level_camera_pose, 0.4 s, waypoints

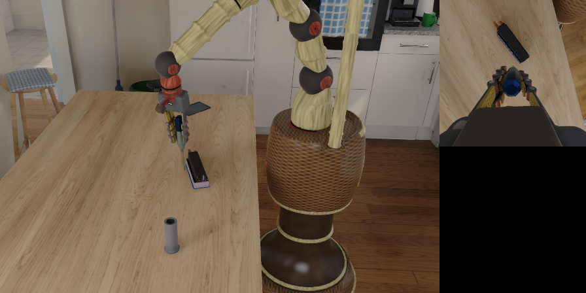R -128 724 1350, 9 98 15, 92 -3 -40, 29. Base. Camera 944, 1 49 87, 100 -1 0
R468681587509598515592497460029 B500500500

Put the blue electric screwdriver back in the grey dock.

R466671554500599516600499504015
